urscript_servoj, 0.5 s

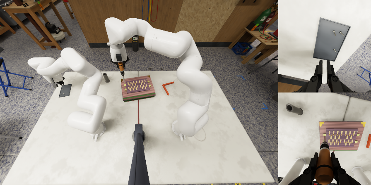R joints 35 27 23 67 -10 88 45, 444 127 322, -1 0 -100, 18 -98 -1, 31. L joints 15 69 -84 104 76 75 118, 467 738 96, 10 7 -99, -43 90 2, 10. Camera -91 -1 794, 53 -1 -85, -1 -100 0
servoj([0.6033, 0.4798, 0.3936, 1.1613, -0.1659, 1.5381, 0.7844]) # right
rq_move(166) # right
servoj([0.2634, 1.1966, -1.4697, 1.8067, 1.3198, 1.3150, 2.0677]) # left
rq_move(226) # left

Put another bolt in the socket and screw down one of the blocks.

servoj([0.6041, 0.4809, 0.3936, 1.1570, -0.1664, 1.5419, 0.7844]) # right
rq_move(255) # right
servoj([0.1715, 1.2922, -1.4472, 1.7492, 1.4586, 1.1885, 2.5250]) # left
